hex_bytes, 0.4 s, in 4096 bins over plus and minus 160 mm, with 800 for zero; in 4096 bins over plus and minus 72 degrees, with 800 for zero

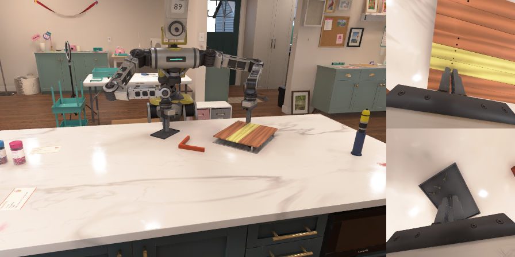R -140 532 1460, 0 100 -1, 66 0 -75, 11. L 323 490 1503, 0 100 -1, -55 0 -84, 6. Base. Camera 559, 1 34 94, 100 -2 0

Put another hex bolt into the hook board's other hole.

81C80A878800800800E577F2800825800800800FFF800800800
